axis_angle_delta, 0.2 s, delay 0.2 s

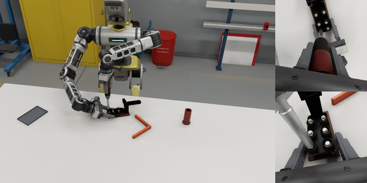R 483 -14 17, -24 85 -47, 96 26 0, 58. L 473 -30 183, 1 0 -100, 97 -26 1, 33. Base. Camera 1684 150 1055, -81 -1 -59, -3 100 2

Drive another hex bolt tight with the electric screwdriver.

right position: 0.0 0.0 -0.2; rotation: -0.83 -0.56 -0.09 0.3; gripper: 4.5
left position: 0.3 0.1 0.5; rotation: -0.58 0.51 0.63 0.6; gripper: 1.0
base: 0.0 0.0 0.0
